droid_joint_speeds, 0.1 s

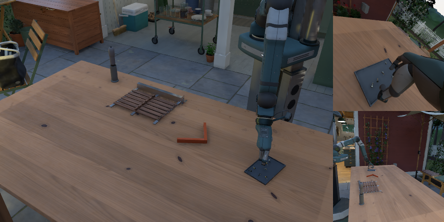R joints -47 60 101 -17 12, 438 433 37, -10 8 -99, 80 60 -4, 33, tips 16 13 113, 16 78 109, 6 44 74. Torso joints 711. Base. Camera 1239 1015 880, -43 -71 -55, -85 52 -1

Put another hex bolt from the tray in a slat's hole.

[0.05, 0.11, -0.07, -0.14, -0.21, 0.81, 0.012, 0.060, -0.002, 0.003, -0.025, -0.004, 0.000, 0.000, 0.000, 0.000, 0.000, 0.000, 0.00]
